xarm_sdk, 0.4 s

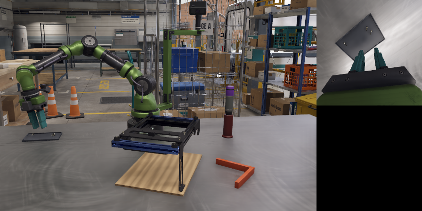R -270 -372 66, 13 13 -98, 93 32 16, 30. Camera 859 -1052 431, -58 78 -22, 80 60 0
arm.set_servo_cartesian([-270.4, -372.2, 65.5, 170.6, -4.9, 109.9])
arm.set_gripper_position(271)

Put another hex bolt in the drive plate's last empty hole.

arm.set_servo_cartesian([-338.6, -357.2, 55.4, 178.8, -11.5, 118.2])
